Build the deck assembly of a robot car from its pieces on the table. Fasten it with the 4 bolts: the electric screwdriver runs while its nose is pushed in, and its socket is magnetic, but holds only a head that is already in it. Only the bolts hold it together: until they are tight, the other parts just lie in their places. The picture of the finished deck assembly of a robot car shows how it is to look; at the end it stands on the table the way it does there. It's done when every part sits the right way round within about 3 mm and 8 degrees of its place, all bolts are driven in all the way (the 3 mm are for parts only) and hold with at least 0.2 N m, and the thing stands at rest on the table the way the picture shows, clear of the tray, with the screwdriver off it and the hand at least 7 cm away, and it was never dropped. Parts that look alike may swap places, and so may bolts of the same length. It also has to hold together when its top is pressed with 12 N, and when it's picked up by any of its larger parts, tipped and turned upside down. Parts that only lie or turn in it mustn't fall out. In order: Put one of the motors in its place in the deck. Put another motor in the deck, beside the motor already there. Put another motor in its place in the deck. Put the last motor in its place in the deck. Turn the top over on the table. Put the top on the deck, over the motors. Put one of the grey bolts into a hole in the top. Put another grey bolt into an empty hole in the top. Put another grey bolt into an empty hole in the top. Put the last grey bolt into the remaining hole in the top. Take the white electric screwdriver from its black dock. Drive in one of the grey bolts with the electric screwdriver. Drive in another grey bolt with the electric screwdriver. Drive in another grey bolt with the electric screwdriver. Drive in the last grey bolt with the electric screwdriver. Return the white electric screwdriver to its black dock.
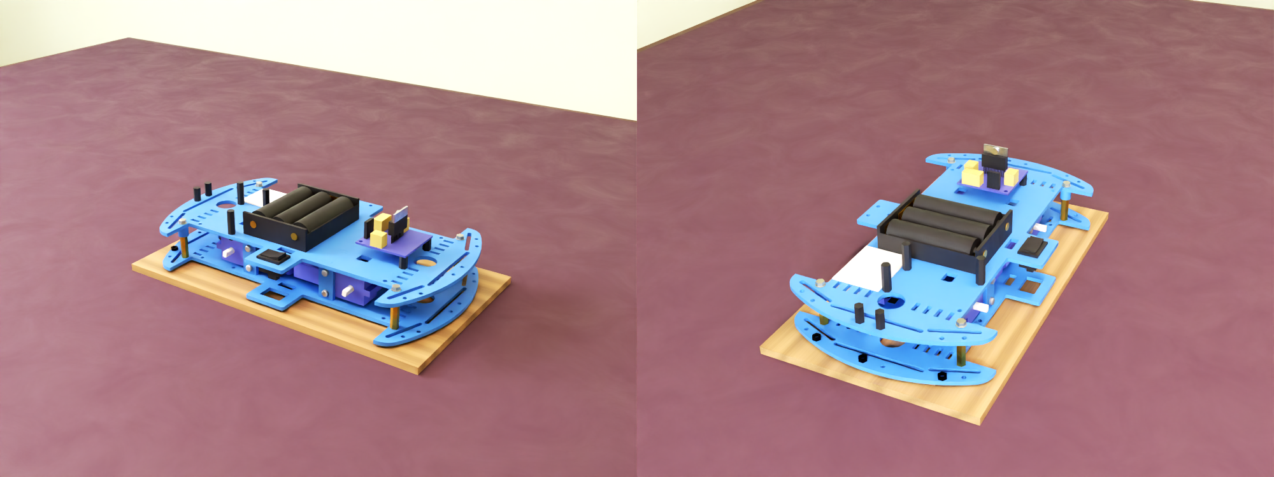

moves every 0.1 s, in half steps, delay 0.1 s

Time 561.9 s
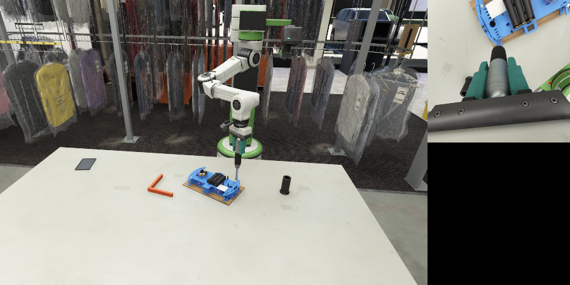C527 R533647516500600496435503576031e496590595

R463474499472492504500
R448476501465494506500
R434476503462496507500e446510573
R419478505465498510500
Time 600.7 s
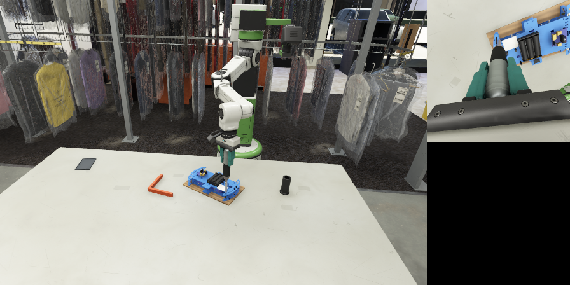C527 R520651495500600500428500569031e515584580

R501504502
R501506502
hold
R500506500
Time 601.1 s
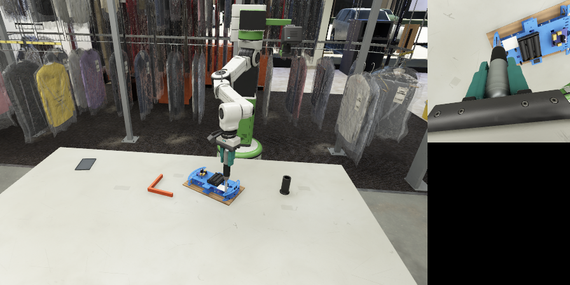C527 R520651495500600500428500569031e514584580

hold
hold
hold
R499506502
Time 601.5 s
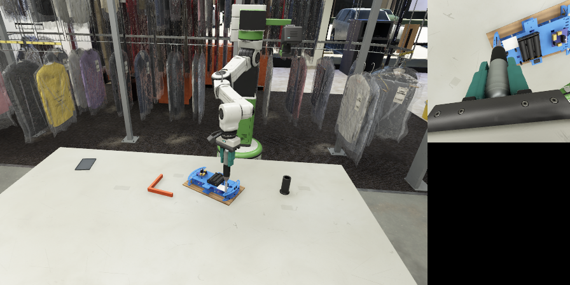C527 R520651495500600500428500569031e515584580

R499508502
hold
hold
hold
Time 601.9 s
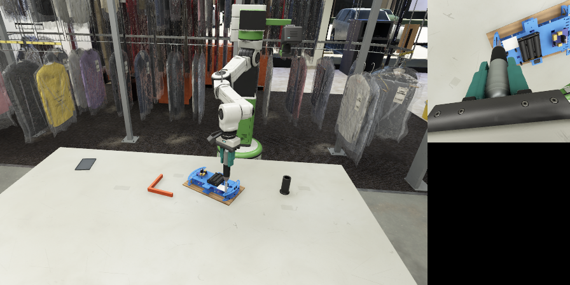C527 R520652495501600500428500569031e515585580

hold
hold
R499508502
hold
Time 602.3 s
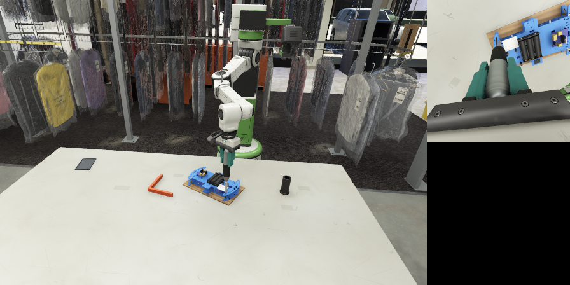C527 R520652495501600500428500569031e515585580

hold
hold
hold
hold
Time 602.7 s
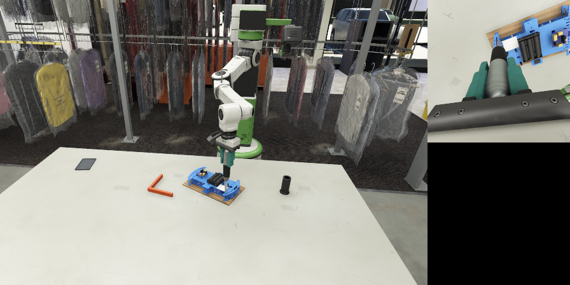C527 R519652495501600500428501569031e514585580

hold
R500508500
hold
hold
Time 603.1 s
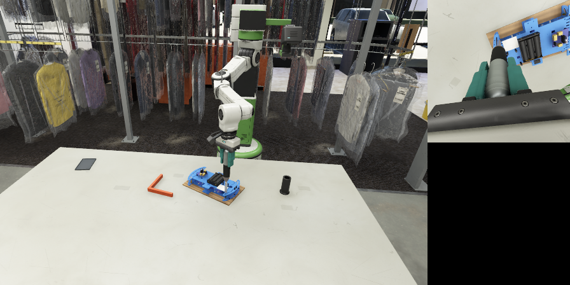C527 R520652495501600500428500569031e515585580

hold
hold
R501508502
hold
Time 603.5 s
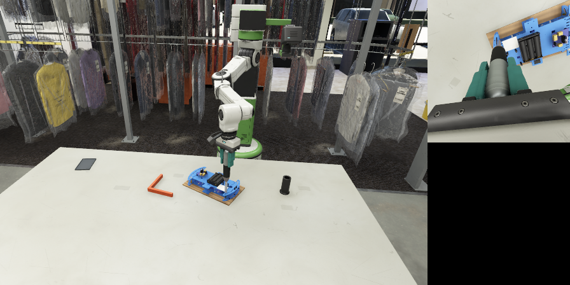C527 R520652495500600500428500569031e515585580

R499508502
hold
R500508500
hold
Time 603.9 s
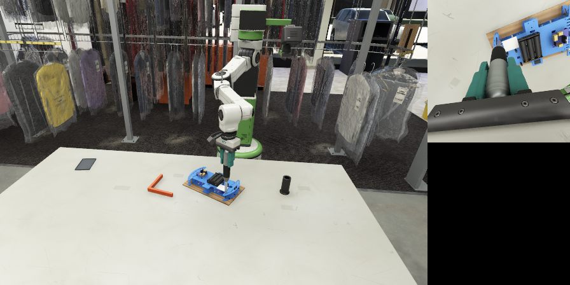C527 R520652495501600500428500569031e515585580

hold
hold
hold
R499508502
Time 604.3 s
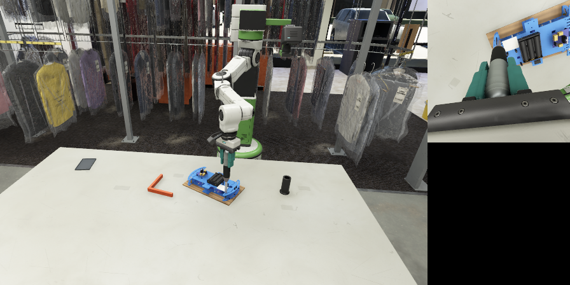C527 R520653495500600500427500569031e515585580

hold
hold
hold
hold
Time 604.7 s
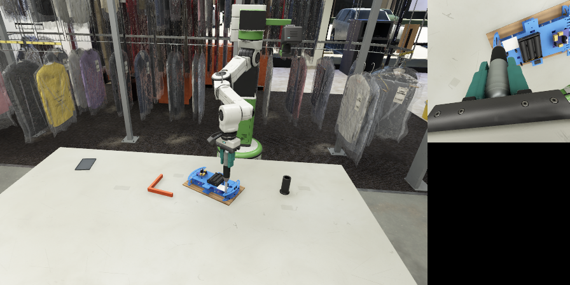C527 R520653495500600500428500569031e515585580

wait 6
R500502500500496500500e498494499
R499498502500492500500
R500496500500492500500
R500498500500494500500
